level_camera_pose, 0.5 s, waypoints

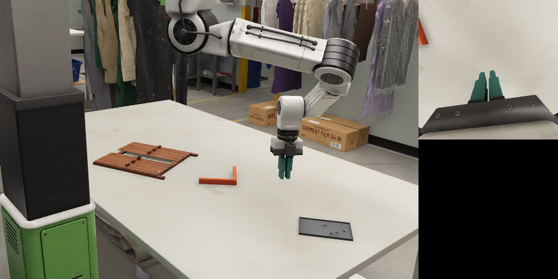R 262 570 1365, 0 100 -5, 99 1 13, 10. Base. Camera 644, 1 32 95, 100 -3 0
R566643591500600495599501513010 B500500500

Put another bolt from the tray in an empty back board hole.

R585644547497599487598500478010
